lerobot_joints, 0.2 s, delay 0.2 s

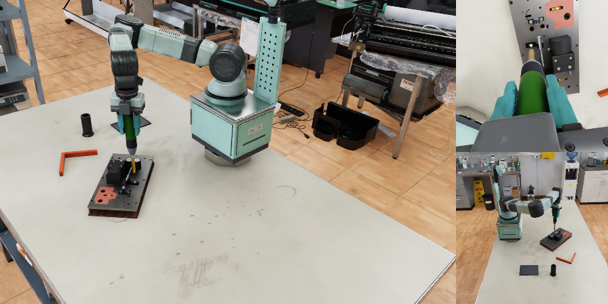R joints 53 77 97 116 104 -91 -162, 421 -19 252, 0 0 -100, 72 -70 0, 35. Camera 1001 1020 933, -59 -60 -54, -74 68 5
{"j1.pos": 52.9, "j2.pos": 77.4, "j3.pos": 96.6, "j4.pos": 115.7, "j5.pos": 104.0, "j6.pos": -90.6, "j7.pos": -162.3, "grip.pos": 38}

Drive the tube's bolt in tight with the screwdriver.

{"j1.pos": 52.8, "j2.pos": 77.9, "j3.pos": 96.6, "j4.pos": 115.7, "j5.pos": 103.7, "j6.pos": -90.8, "j7.pos": -162.1, "grip.pos": 27}
